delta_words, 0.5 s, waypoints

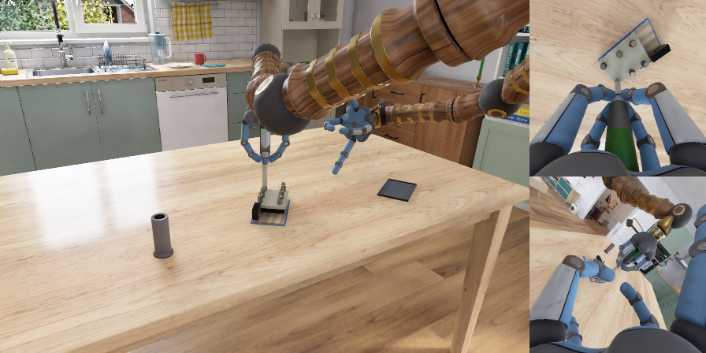R 228 331 1203, -71 0 -71, -71 0 71, 19, tips 0 -19 162, 146 0 157, 0 20 163, -146 0 158. L 3 384 1086, -1 100 -2, 0 -2 -100, 18, tips 0 20 176, 18 0 175, -1 -17 175, -19 1 175. Base. Camera 524, 0 38 93, 100 0 0

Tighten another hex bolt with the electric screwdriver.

R down 1 open 1t500500500i500500500m500500499r501500500 L left 1 up 24 near 14 tipaway 0 close 15t500487492i478500486m501521486r522499486 B500500500
